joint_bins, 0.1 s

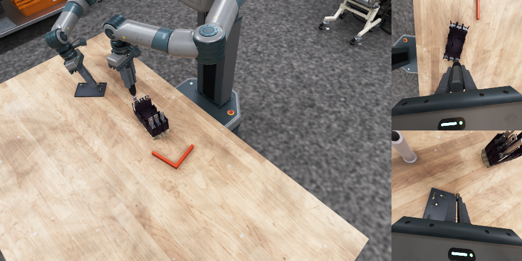R joints 62 24 -67 72 -95 86 -104, 659 -93 84, -18 35 -92, 58 79 19, 5. L joints 90 34 -94 105 89 -87 -4, 591 150 223, 0 1 -100, 97 26 0, 29. Torso joints 752. Base. Camera 1005 968 1083, -41 -42 -81, -72 70 0

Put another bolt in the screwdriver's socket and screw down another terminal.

123 126 134 126 139 125 135 0 127 128 128 128 128 128 128 0 128 128 128 128
